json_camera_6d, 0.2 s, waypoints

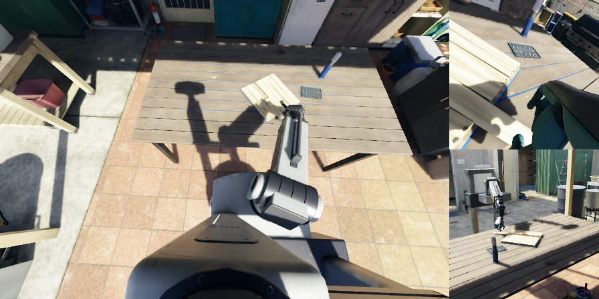R 413 -207 982, -15 25 96, 86 -45 24, 25, tips 16 17 107, 16 79 105, 6 36 86, -9 31 78, -18 32 70. Base. Camera 884, 0 -36 -93
{"arm": {"position": [0.413, -0.207, 0.982], "rotation": [-0.488, -0.861, 0.146, 0.861, -0.446, 0.245], "gripper": 0.025, "thumb": [0.016, 0.017, 0.107], "index": [0.016, 0.079, 0.105], "middle": [0.006, 0.036, 0.086], "ring": [-0.009, 0.031, 0.078], "little": [-0.018, 0.032, 0.070]}, "base": [0.000, 0.000, 0.000]}

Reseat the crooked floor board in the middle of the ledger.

{"arm": {"position": [0.396, -0.225, 0.992], "rotation": [-0.460, -0.888, -0.005, 0.860, -0.446, 0.248], "gripper": 0.025, "thumb": [0.016, 0.019, 0.107], "index": [0.017, 0.078, 0.106], "middle": [0.006, 0.036, 0.086], "ring": [-0.008, 0.031, 0.077], "little": [-0.018, 0.033, 0.069]}, "base": [0.000, 0.000, 0.000]}
